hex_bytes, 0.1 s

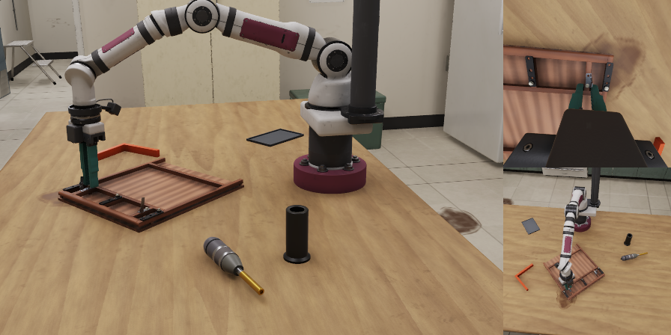R -372 457 1255, -3 100 -1, -76 -2 65, 13. Camera 1254, -1 33 95, 100 2 0

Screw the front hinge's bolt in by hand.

8127FD80E800800800D57
